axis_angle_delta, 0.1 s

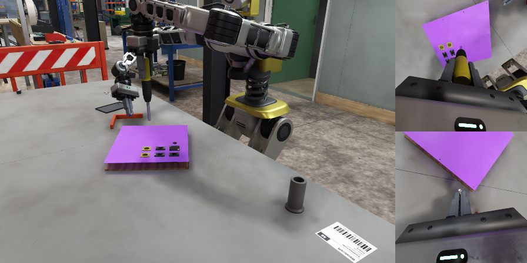R 428 -223 69, 11 66 -75, 89 27 37, 2. L 443 6 276, 0 0 -100, -87 -50 0, 30. Base. Camera 836 921 485, -50 -77 -39, -84 55 0

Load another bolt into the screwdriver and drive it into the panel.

right position: 0.4 5.5 0.3; rotation: 0.90 0.34 -0.26 9.6; gripper: 0.0
left position: 0.0 0.0 0.1; gripper: 2.0
base: 0.0 0.0 0.0
